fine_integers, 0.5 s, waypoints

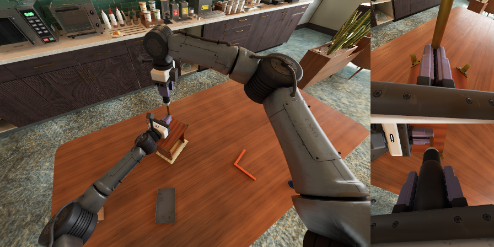R 624 -150 434, 1 1 -100, 73 -69 0, 34. L 623 -138 257, 55 -83 -4, -83 -55 0, 3. Base. Head -27 54. Camera 225 -33 762, 52 -27 -81, -45 -89 0
62384,-14998,43351,-28774,-12435,-141,3445,62323,-13776,25688,16664,-8938,15972,290,0,0,0,-4714,9416

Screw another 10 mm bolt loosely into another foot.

62395,-15019,43446,-28804,-12419,-132,0,62288,-13803,25718,16695,-8930,15950,545,10,-1,0,-4729,9409
